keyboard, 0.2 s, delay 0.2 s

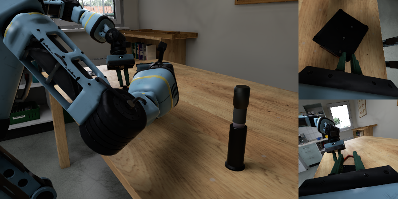R -11 171 920, -23 0 97, 97 0 23, 30. L -107 257 1004, 19 82 -54, -94 0 -34, 16. Base. Camera 356, -1 31 95, 100 2 0

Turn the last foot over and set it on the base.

L> a1 f1 s1 x16
